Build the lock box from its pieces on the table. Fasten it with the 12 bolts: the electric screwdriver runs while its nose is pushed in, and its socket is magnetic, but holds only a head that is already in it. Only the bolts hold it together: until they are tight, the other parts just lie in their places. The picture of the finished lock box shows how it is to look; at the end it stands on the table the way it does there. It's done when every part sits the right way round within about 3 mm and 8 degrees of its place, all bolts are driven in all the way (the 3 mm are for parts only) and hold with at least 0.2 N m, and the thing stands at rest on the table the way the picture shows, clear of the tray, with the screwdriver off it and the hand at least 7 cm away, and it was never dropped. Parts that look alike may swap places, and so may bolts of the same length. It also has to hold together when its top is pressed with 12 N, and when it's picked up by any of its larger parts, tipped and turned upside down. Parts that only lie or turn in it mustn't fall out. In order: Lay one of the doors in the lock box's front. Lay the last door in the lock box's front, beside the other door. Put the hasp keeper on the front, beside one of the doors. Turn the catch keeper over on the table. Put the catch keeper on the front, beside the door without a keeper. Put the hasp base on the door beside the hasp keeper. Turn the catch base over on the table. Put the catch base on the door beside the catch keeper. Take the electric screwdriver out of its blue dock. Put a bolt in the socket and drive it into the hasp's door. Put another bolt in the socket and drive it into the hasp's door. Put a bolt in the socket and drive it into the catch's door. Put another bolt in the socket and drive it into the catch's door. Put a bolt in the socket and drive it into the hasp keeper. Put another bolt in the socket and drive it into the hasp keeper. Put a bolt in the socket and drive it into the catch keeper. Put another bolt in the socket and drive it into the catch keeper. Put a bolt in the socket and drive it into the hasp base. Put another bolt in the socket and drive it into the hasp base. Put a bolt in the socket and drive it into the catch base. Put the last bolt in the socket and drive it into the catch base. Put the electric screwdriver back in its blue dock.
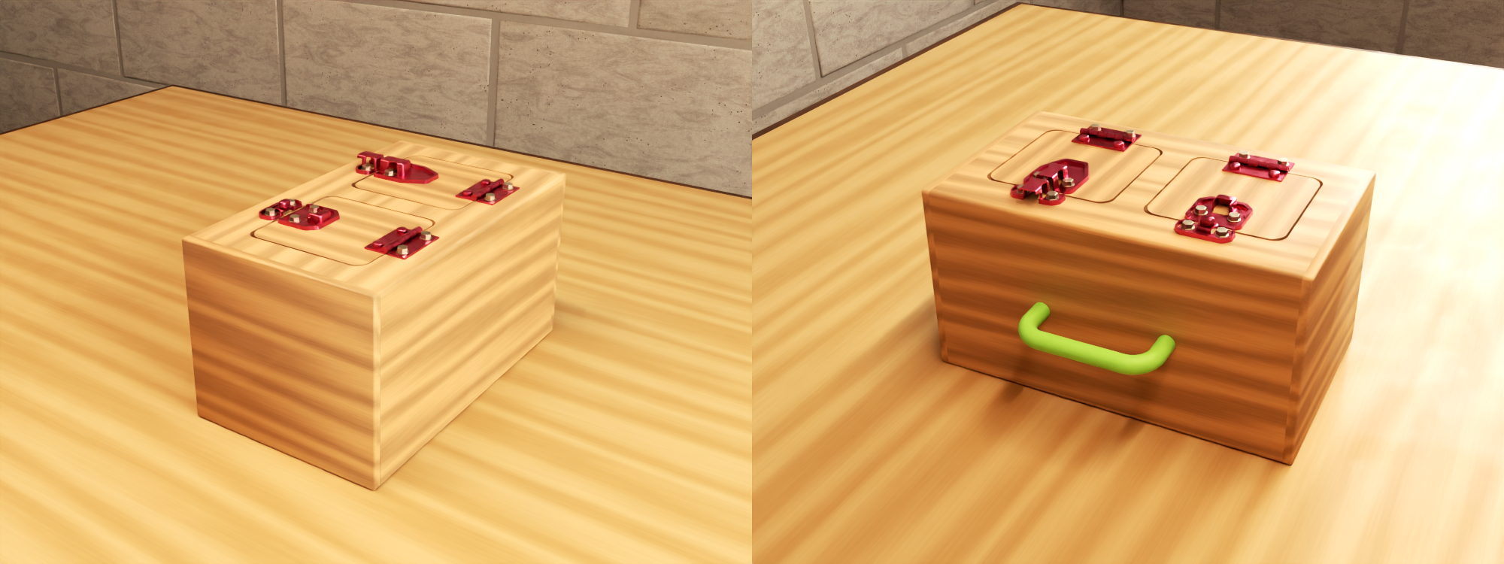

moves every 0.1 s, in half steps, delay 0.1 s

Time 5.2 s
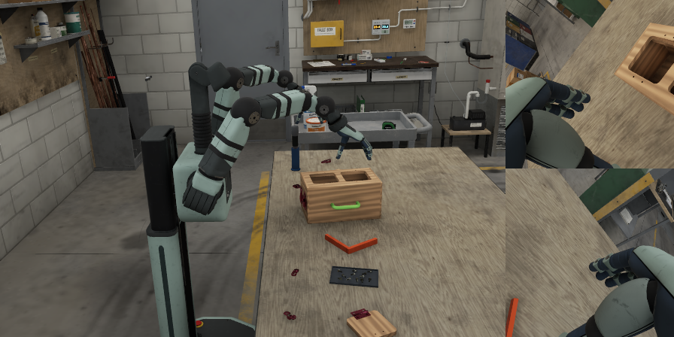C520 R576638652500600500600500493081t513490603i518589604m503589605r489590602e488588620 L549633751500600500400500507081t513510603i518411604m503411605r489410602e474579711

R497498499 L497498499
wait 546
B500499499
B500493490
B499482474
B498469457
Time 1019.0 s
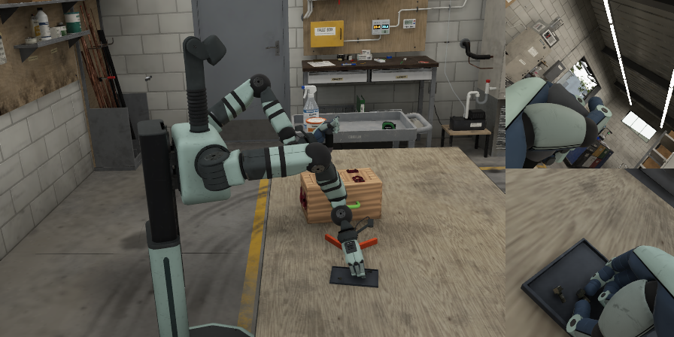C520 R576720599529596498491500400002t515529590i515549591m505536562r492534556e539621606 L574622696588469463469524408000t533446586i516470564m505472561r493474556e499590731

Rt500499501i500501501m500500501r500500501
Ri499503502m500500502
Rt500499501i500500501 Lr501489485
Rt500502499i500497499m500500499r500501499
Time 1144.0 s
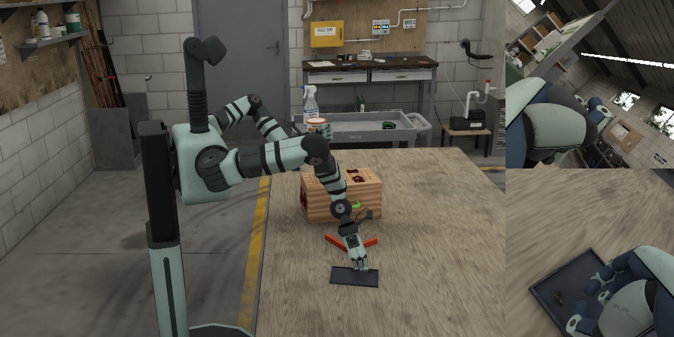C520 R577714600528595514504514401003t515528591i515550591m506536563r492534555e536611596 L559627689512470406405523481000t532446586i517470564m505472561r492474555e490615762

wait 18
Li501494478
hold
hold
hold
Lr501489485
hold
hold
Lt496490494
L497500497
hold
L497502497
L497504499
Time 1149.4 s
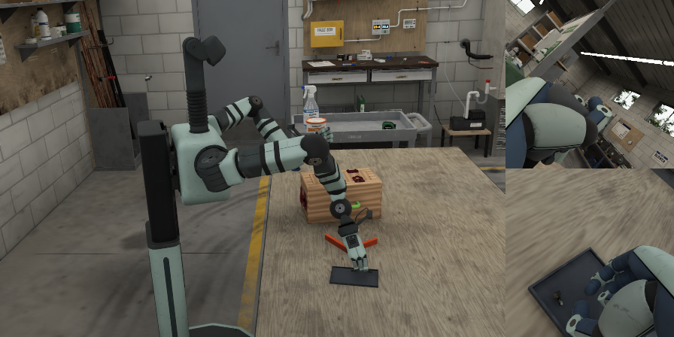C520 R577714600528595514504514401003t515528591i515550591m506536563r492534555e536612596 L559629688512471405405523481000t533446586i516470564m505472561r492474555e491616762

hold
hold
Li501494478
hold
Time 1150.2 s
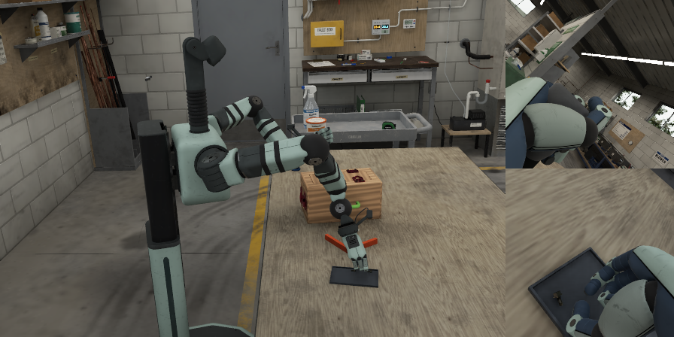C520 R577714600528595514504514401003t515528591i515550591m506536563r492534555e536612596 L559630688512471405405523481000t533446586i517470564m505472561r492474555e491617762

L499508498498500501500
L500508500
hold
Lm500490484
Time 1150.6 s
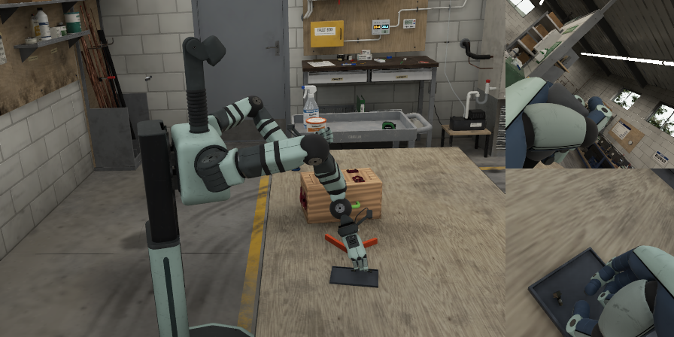C520 R577714600528595514504514401003t515528591i515550591m506536563r492534555e536612596 L559630688512471405405524481000t533446586i517470564m505472561r492474555e491617761

hold
hold
hold
hold
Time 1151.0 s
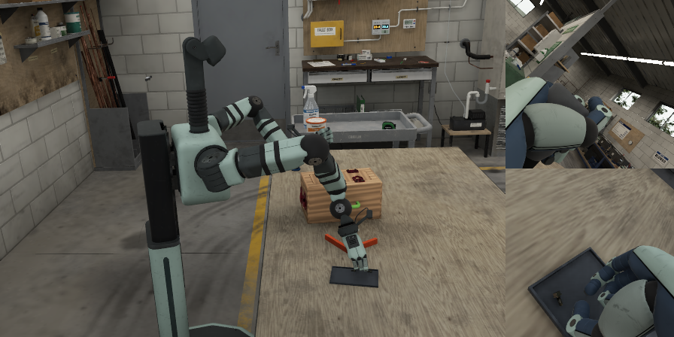C520 R577714600528595514504514401003t515528591i515550591m506536563r492534555e536612596 L559630688512471405405524481000t533446586i517470564m505472561r492474555e491617761

hold
Li500493478
hold
hold
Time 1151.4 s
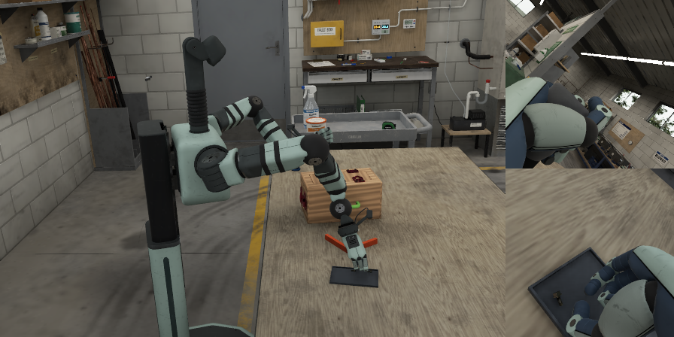C520 R577714600528595514504514401003t515528591i515550591m506536563r492534555e536612596 L559630688512471405405523481000t533446586i516470564m505472561r492474555e491617761

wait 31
Li501494478
hold
hold
hold
hold
hold
hold
hold
hold
hold
hold
hold
hold
hold
Li500493478
hold
hold
hold
hold
hold
hold
hold
hold
hold
hold
hold
R500500500500504500500
R500500500500508500500 L498506501
R503502501500516500500 L498504501
R506504504500528500500 L499500503
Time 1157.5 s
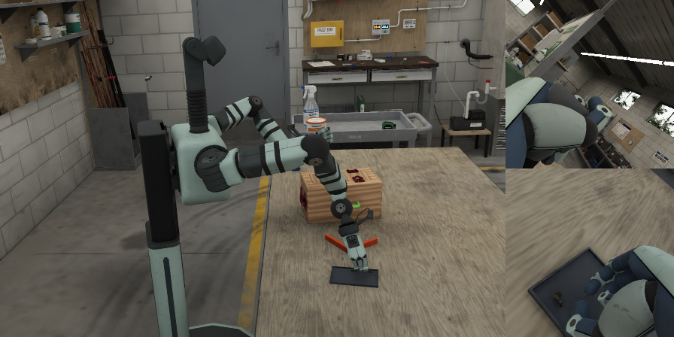C520 R577714600529595512498514401003t515528591i515550591m506536563r492534555e537613597 L559629688512471405405523481000t533446586i516470564m505472561r492474555e491616762

R511504507500538500500 L499496503
R511506507500544500500 L499492503
R509510508499544498500 L499486503
R506514504499536498500e505530540 L496476501
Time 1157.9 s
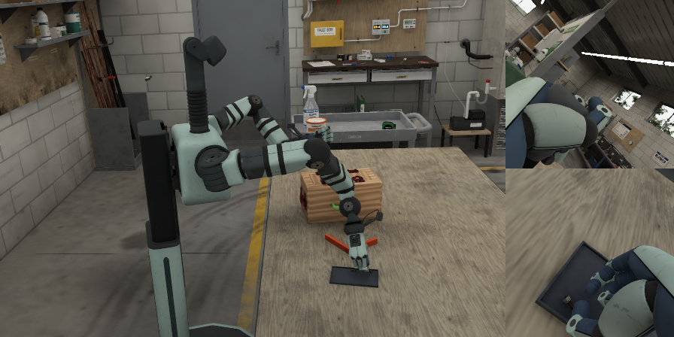C520 R580716601532595503468514406003t515528591i515550591m506536563r492534555e538619604 L560628689512470405405522481000t533446586i516470564m505472561r492474555e491616762

R503514503500524500500 L496468499
R501512502500514500500 L495470497
R500512500 L497472497
R497510499500502500500 L497478499
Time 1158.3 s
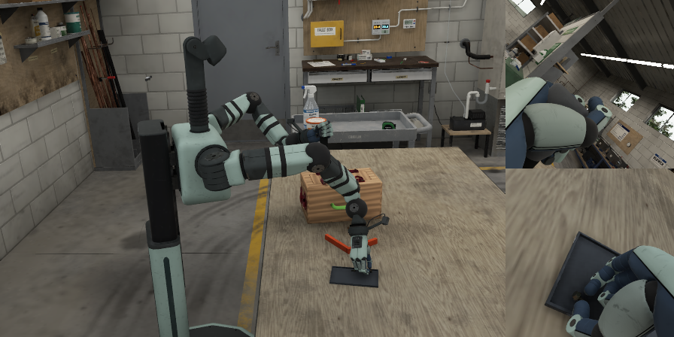C520 R581719602532595499457514411003t515528591i515550591m506536563r492534555e539623609 L559622689512470406405523480000t533446586i516470564m505472561r492474555e489612762

R497506499 L497486499
L496494499
R497504499
Rt499500500
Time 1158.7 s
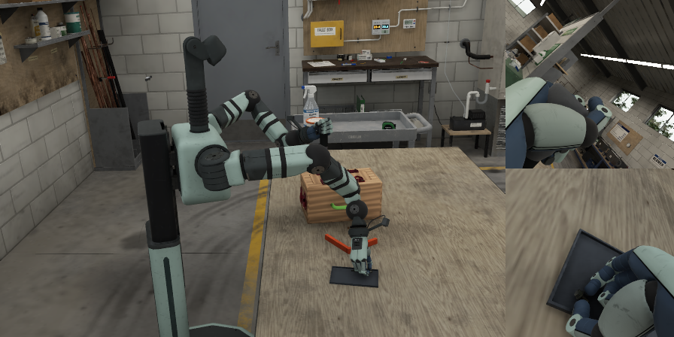C520 R581719602532595499457514411002t515529590i515550591m506536563r492534555e539623609 L559621689512469406405523480000t533446586i516470564m505472561r492474555e488611763

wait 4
Lt495490494i501494478
hold
Rt499501501i500499500
Rt499501500m499501499
Rt500504499i501496499m500500498r500500498
R497504497t500506497i501494497m500500497
Rt500507497i501493496m500500497r500500497
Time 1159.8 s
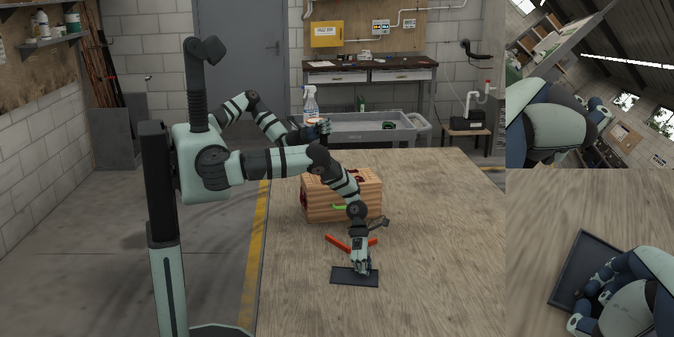C520 R581720602532595499457514411000t515532589i516547590m505536561r492534554e539624609 L559621689512470406405523480000t532446586i517470564m505472561r492474555e488611763

Rt499498502i499502502m500500502r500500502
Rt500497502i500502502
Rt500501500i500499500m500500501r500500501
Rt501505498i501495498m500500497r500500497
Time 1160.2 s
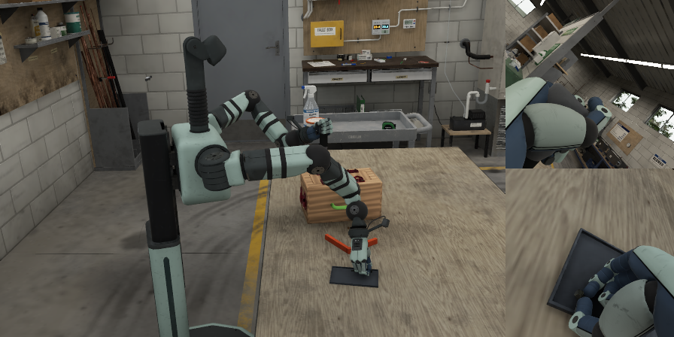C520 R581720602532595499457513411000t515532590i516546591m505536562r492534555e539624609 L559621689512469406405523480000t532446586i517470564m505472561r492474555e488611763

R499502498t501506497i501494497m500500497r500500497
Rt500503499i500497499m500500497
Rt500502500m500500497r500500498 Lt496490494
Rt500502499r500500498
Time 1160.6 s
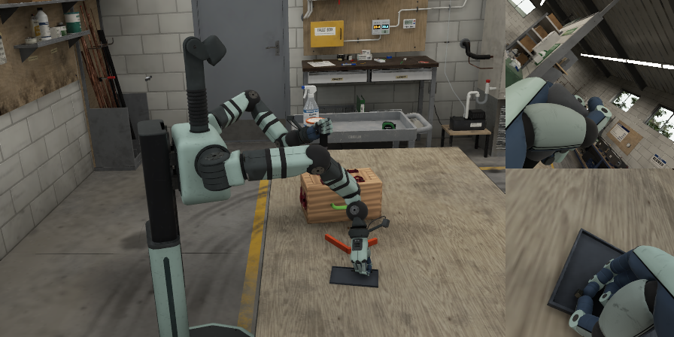C520 R581720601532595499457513411000t515533589i516545590m506536558r492534552e539624609 L559621689512469406405523480000t532446586i517470564m505472561r492474555e488611763

Rt501505498i501495498m500500497r500500498
Ri501495497r500500498 Li500493478
Rt500506497i501494497m500500498r500500498
Rm500501498
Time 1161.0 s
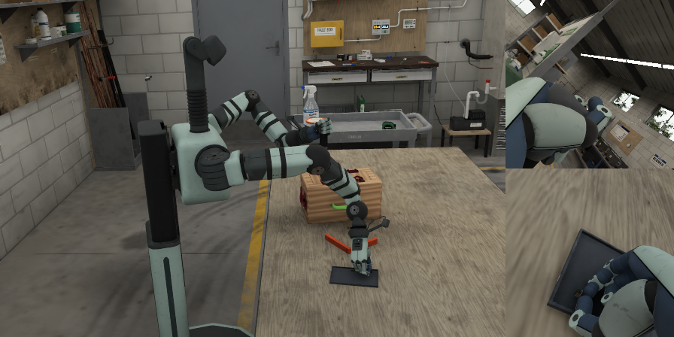C520 R581720601532595499457513411000t515533589i516545591m506536555r492534550e539624609 L559621689512469406405523480000t533446586i516470564m505472561r492474555e488611763

Rr500501498
hold
R497500499m500501499
R497498499r499501499
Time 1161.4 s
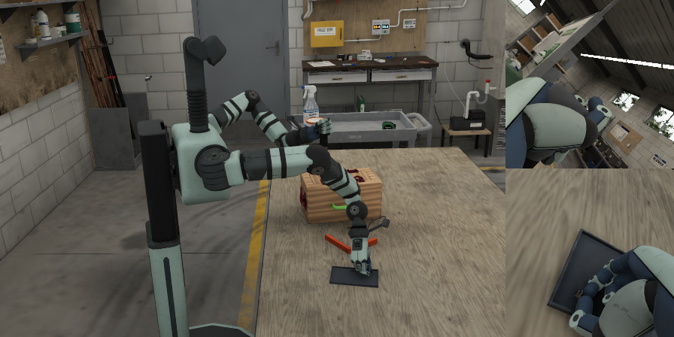C520 R581720601532595499457513411000t515533589i516545591m506538553r492535548e539624609 L559621689512470406405523480000t533446586i516470564m505472561r492474555e488611763

R498492501
R498488501r500501499
R497486499r500501500
R497486499
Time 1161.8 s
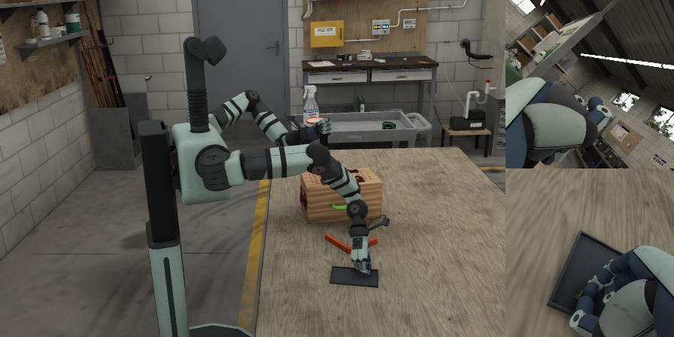C520 R581718602532595499457513411000t515533589i516545591m506538553r491536547e539622609 L559621689512470406405523480000t533446586i516470564m505472561r492474555e488611763

R497488499
R497490499
hold
hold
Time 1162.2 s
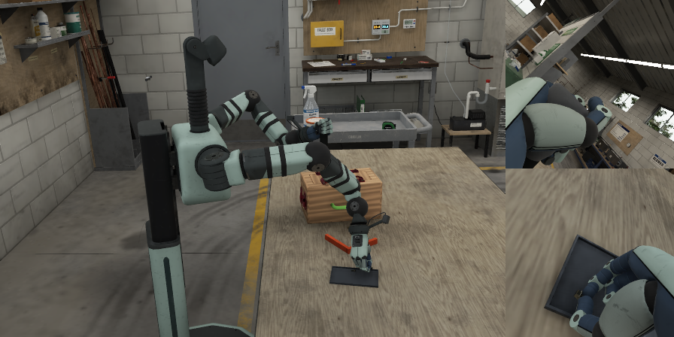C520 R581717602532595499457514411000t515533589i516545591m506538553r491536547e539621608 L559621689512470406405523480000t533446586i516470564m505472561r492474555e488611763

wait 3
Rt501506498
hold
Ri501493496
Li501494478
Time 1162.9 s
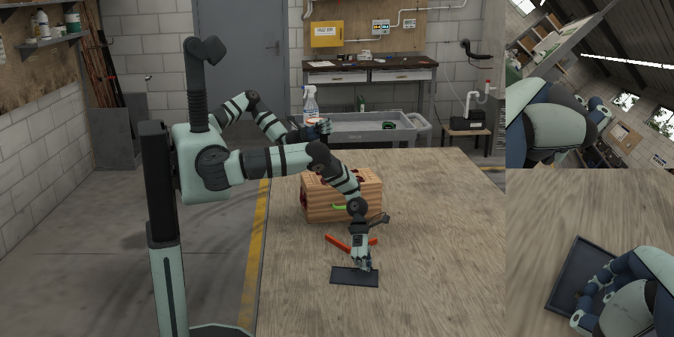C520 R581717602532595499457513411000t515533590i516545591m506538553r491536547e539621608 L559621689512470406405523480000t533446586i516470564m505472561r492474555e488611763

hold
hold
hold
hold
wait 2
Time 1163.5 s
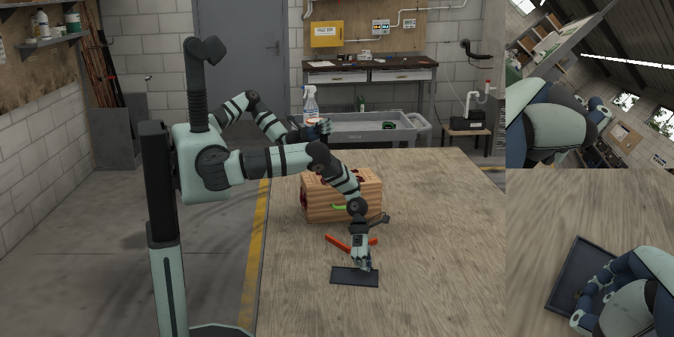C520 R581717602532595499457513411000t515533590i516545591m506538553r491536547e539621608 L559621689512470406405523480000t533446586i517470564m505472561r492474555e488611763

hold
hold
hold
hold
hold
hold
hold
hold
hold
hold
Li500493478
Lm501489485
hold
hold
hold
hold
hold
hold
hold
Lm500490484
hold
hold
hold
hold
hold
hold
hold
hold
hold
hold
hold
Li501494478
hold
hold
hold
hold
Lm501490484
hold
hold
hold
hold
hold
hold
hold
Lt496490494
hold
hold
hold
Li500493478m500490483
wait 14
Ri502493495
hold
hold
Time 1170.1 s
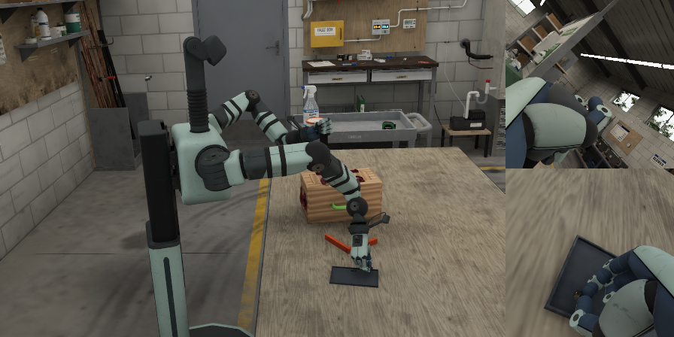C520 R581717602532595499457513411000t515533590i519544591m506538553r491536547e539621608 L559621689512470406405523480000t533446586i516470564m504472561r492474555e488611763

hold
Rt502506497 Lm501490484
hold
hold
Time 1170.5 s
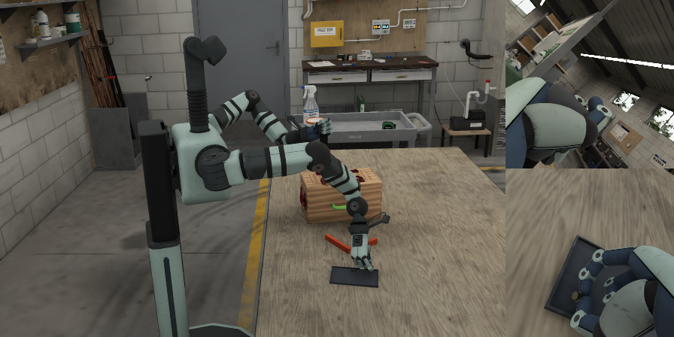C520 R581717602532595499457513411000t514533590i521543590m506538553r491536547e539621608 L559621689512470406405523480000t533446586i516470564m505472561r492474555e488611763

Rt503506497 Li501494478
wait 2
Rt503506497i496494496
hold
Rt504506497
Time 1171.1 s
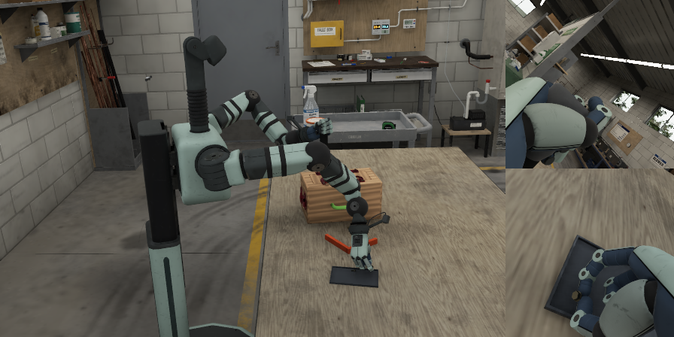C520 R581717602532595499457513411000t514533590i521543590m506538553r491536547e539621608 L559621689512470406405523480000t533446586i517470564m505472561r492474555e488611763

hold
hold
Lm500490484
Rt504507496
hold
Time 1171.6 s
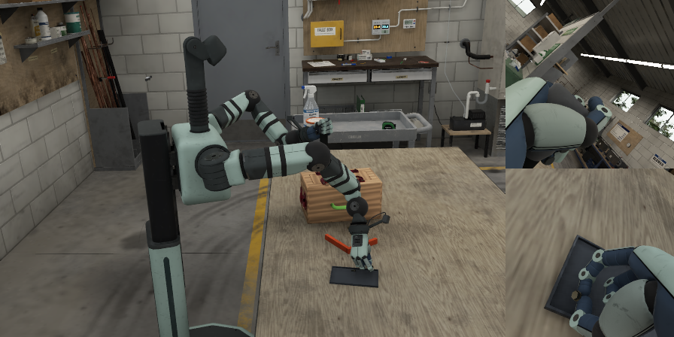C520 R581717602532595499457513411000t515533590i521543590m506538553r491536547e539621608 L559621689512470406405523480000t533446586i517470564m505472561r492474555e488611763

hold
hold
hold
hold
hold
Li500493478
hold
hold
hold
hold
hold
hold
hold
hold
hold
hold
Lt495490495
hold
hold
hold
hold
hold
hold
hold
Lt496489493
hold
Li501494478
hold
Lm501490484
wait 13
Ri496495496
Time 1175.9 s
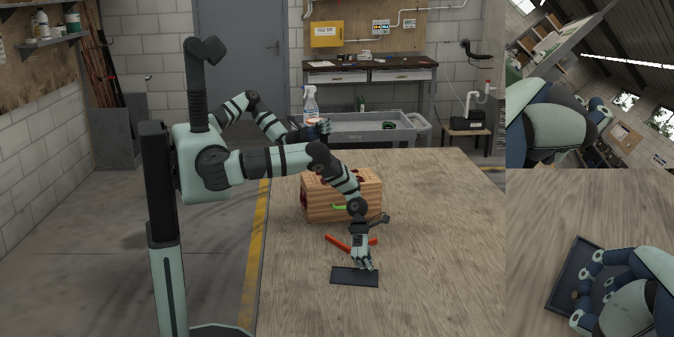C520 R581717602532595499457513411000t515533590i521543591m506538553r491536547e539621608 L559621689512470406405523480000t533447586i517470564m505472561r492474555e488611763

Li500493478
Rt503508495
Ri500495497
Rt501507495i501496498
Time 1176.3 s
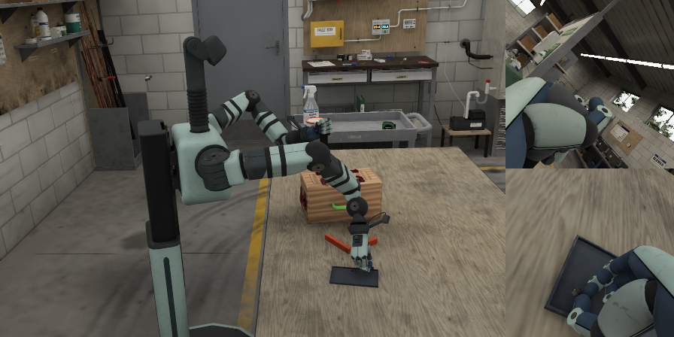C520 R581717602532595499457513411000t517533590i516544591m506538553r491536547e539621608 L559621689512470406405523480000t533447586i516470564m505472561r492474555e488611763

hold
hold
Rt500507496i501495498
hold
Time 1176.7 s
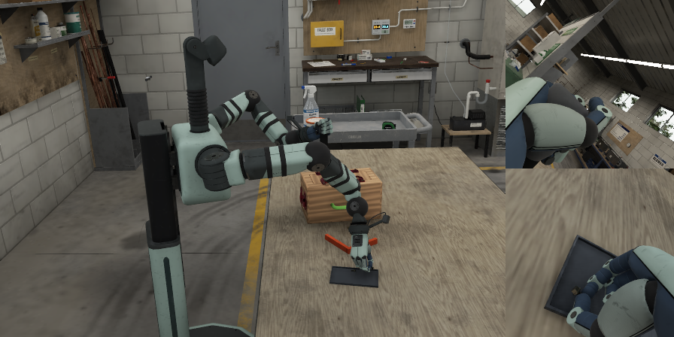C520 R581717602532595499457513411000t518533590i516545591m506538553r491536547e539621608 L559621689512470406405523480000t533447586i516470564m505472561r492474555e488611763

hold
Ri500495497 Lm500490484
hold
hold
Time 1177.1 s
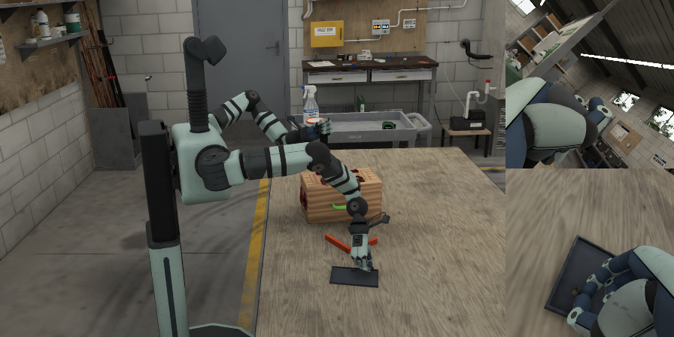C520 R581717602532595499457513411000t517533590i516545591m506538553r491536547e539621608 L559621689512470406405523480000t533447586i516470564m505472561r492474555e488611763

hold
hold
Rt500507496
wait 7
Rt499507496 Li501494478
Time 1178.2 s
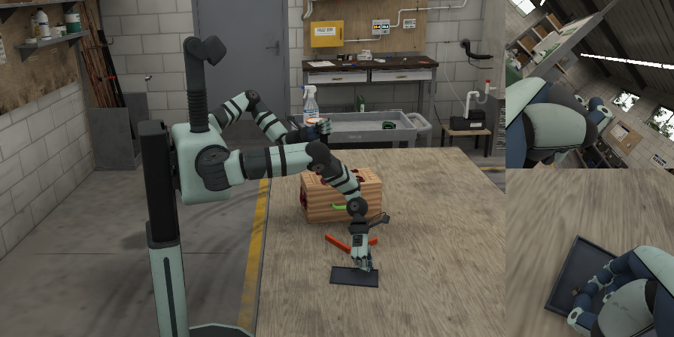C520 R581717602532595499457513411000t517533590i516545591m506538553r491536547e539621608 L559621689512470406405523480000t533447586i516470564m504472561r492474555e488611763

hold
hold
hold
Ri501494497
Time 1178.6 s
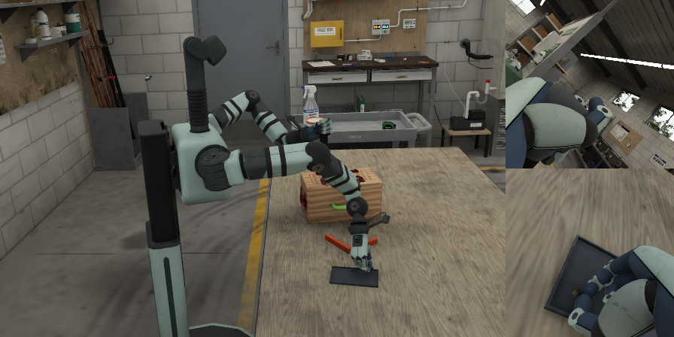C520 R581717602532595499457513411000t516533590i516545591m506538553r491536547e539621608 L559621689512470406405523480000t533447586i517470564m504472561r492474555e488611763

hold
hold
hold
hold
hold
Lt495489493
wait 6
Lm501489484
Rt499506496 Li500493478
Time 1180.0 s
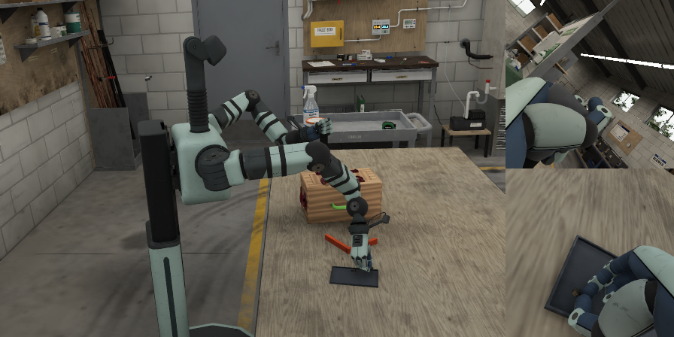C520 R581717602532595499457513411000t516533590i516545591m506538553r491536547e539621608 L559621689512470406405523480000t532446586i517470564m505472561r492474555e488611763

hold
hold
Lt496490494
Ri501494496
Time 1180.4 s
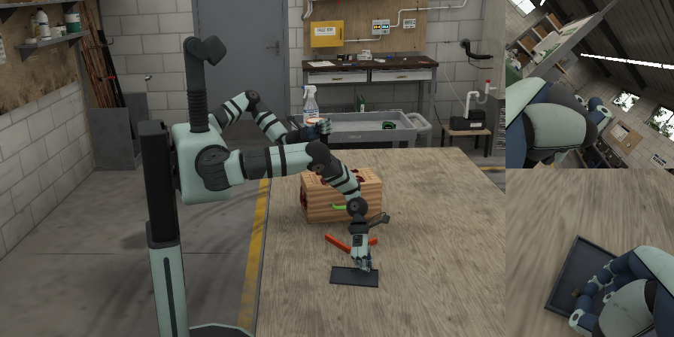C520 R581717602532595499457513411000t515533590i516545591m506538553r491536547e539621608 L559621689512470406405523480000t533447586i516470564m505472561r492474555e488611763

hold
hold
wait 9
L497496499
R497496499 L497492499
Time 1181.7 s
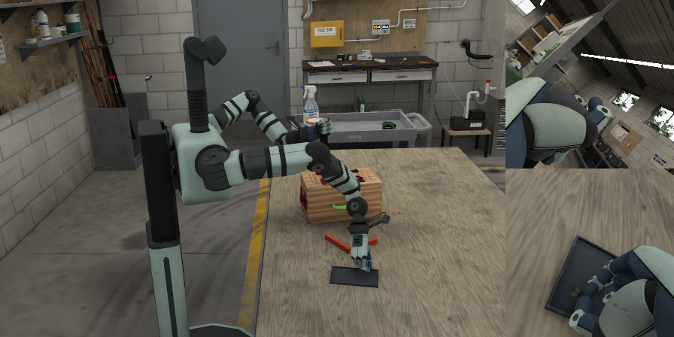C520 R581717602532595499457513411000t515533590i516545591m506538553r491536547e539621608 L559621689512470406405523480000t533447586i516470564m505472561r492474555e488611763

L499488498
R496494499 L500480494
R496492499 L503472489
R497488499 L509464476
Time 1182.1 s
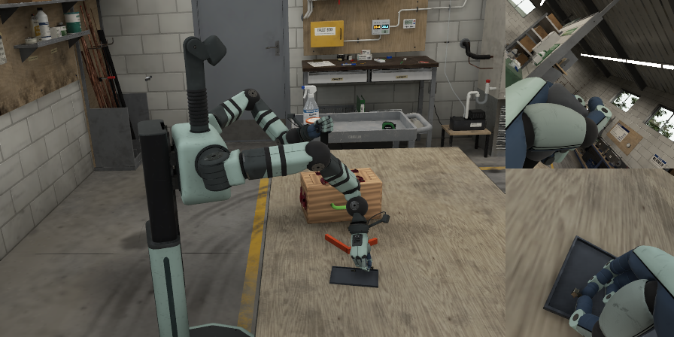C520 R581716602532595499457513411000t515533590i516545591m506538553r491536547e539620608 L560617688512469406405523481000t533447586i516470564m505472561r492474555e488608762

R499486498500496500500 L515460463i501494478m500489484
R500480500500492500500 L520456451
R498474501500488500500 L524452446
R496468501500484500500 L525450441
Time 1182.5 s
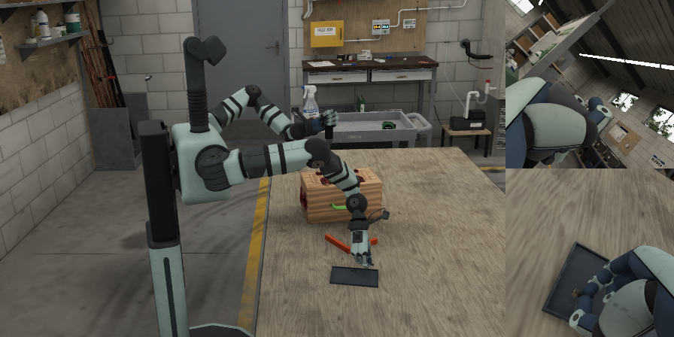C520 R581712602532595501462513409000t515533590i516545591m506538553r491536547e538617607 L565609679512469405405523481000t533447586i517470564m504472561r492474555e491603756

R496464501500482500500 L525450437
R498462501500480500500e491462497 L528454438
R497464499498480501500t500506497 L529458442
R497462499497480499500e488462502 L525462449
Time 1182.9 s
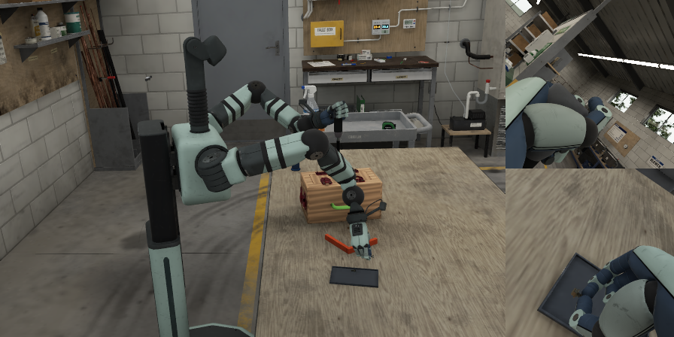C520 R581705602531595505475513404000t515533590i516545591m506538553r491536547e536608605 L571599666511469405405523481000t533447586i517470564m504472561r492474555e496598746

R497462499497480499500 L518466458
R496460501498480501500 L509476472
R494460502498480501500 L505482484
R496460501500480500500
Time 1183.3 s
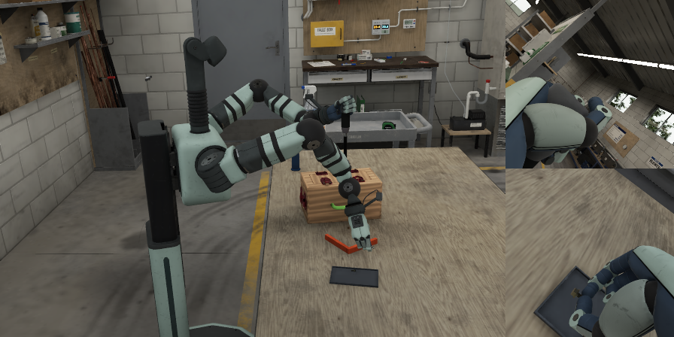C520 R581698602530595508488512401000t515533590i516545591m506538553r491536547e534602604 L574594659512469405405523481000t533447586i517470564m504472561r492474555e498596742

R498462501500480500500i502493496 Lt496490494
R498462501498480501500
R496464501498480501500
R497464503498480501500i498494496
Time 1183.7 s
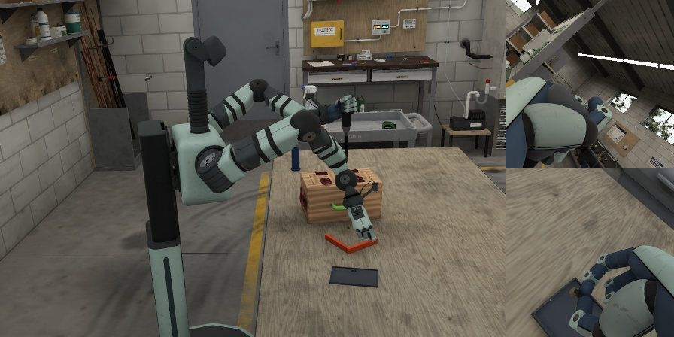C520 R581689602528595512505511401000t514533590i520544591m506538553r491536547e529593599 L575594659512469406405523481000t533447586i517470564m504472561r492474555e498596741

R498462501499480498500t501508496
R497460499499480498500 Li500493478
R497462499500480500500i500493496
R498462501499480498500
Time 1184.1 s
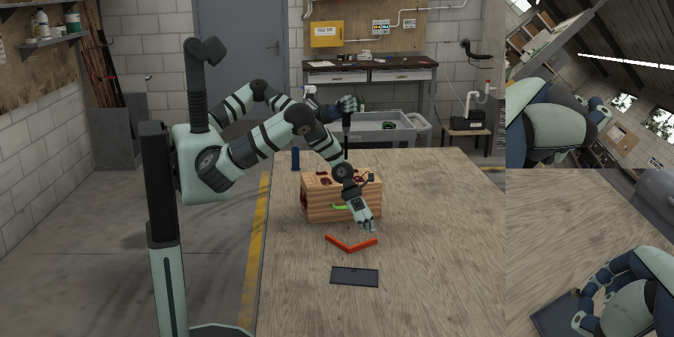C520 R581681603527595515519510402000t513534590i516544591m506538553r491536547e525587595 L574594659512469406405523481000t533447586i516470564m504472561r492474555e498596741

R499464503499480496500
R497466503500482494500t503507496
R496468501501484491500
R496470501503486489500
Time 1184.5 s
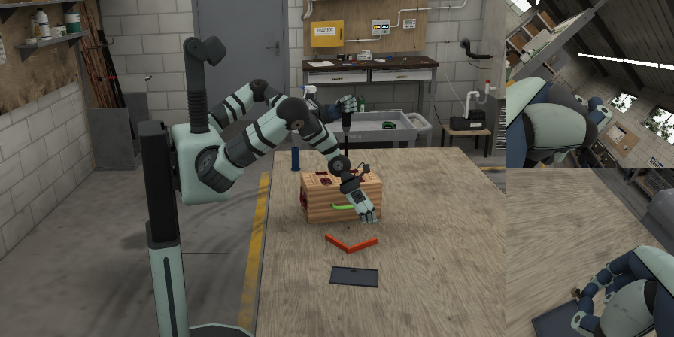C520 R581674603529594519533509406000t514533590i516544591m506538553r491536547e520582591 L575594659512469406405523481000t533447586i516470564m504472561r492474555e498596741

R496474501504486488500
R496476501506488487500
R495478504506488485500
R495482510504486486500t501507496
